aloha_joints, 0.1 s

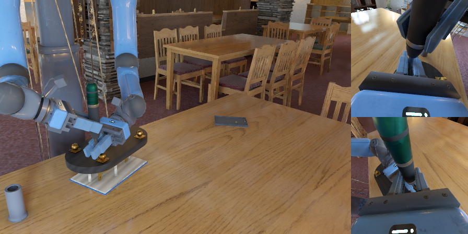R joints 12 12 91 64 -100 101, 526 -109 216, 12 88 -46, 99 -14 -2, 30. L joints -23 6 79 68 -41 104, 533 -125 139, 43 -85 -30, -89 -46 1, 14. Torso joints 724. Base. Camera 1291 -403 573, -74 55 -38, 58 81 3
[-0.405, 0.108, 1.376, 1.186, -0.718, 1.814, 0.15, 0.211, 0.210, 1.596, 1.122, -1.745, 1.766, 0.32, 0.724, 0.000, 0.000, 0.000]

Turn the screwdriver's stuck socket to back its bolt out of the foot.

[-0.409, 0.101, 1.380, 1.189, -0.692, 1.834, 0.00, 0.208, 0.209, 1.599, 1.121, -1.744, 1.771, 0.00, 0.724, 0.000, 0.000, 0.000]
